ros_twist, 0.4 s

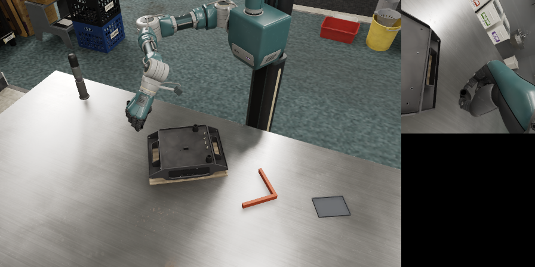R 637 44 137, 14 -21 -97, 85 53 1, 9, tips 15 28 124, 16 60 126, 7 44 69, -10 41 61, -22 40 55. Base. Camera 1004 898 1010, -43 -56 -71, -80 60 1

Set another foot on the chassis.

twist: {linear: {x: -0.001, y: 0.117, z: -0.001}, angular: {x: 0.61, y: 0.37, z: -0.01}}
gripper: {position: 0.000}
thumb: {thumb_x: 0.000, thumb_y: 0.000, thumb_z: 0.000}
index: {index_x: 0.000, index_y: 0.000, index_z: 0.000}
middle: {middle_x: 0.000, middle_y: 0.000, middle_z: 0.000}
ring: {ring_x: 0.000, ring_y: 0.000, ring_z: 0.000}
little: {little_x: 0.000, little_y: 0.000, little_z: 0.000}
cmd_vel: {linear: {x: 0.000, y: 0.000}, angular: {z: 0.000}}
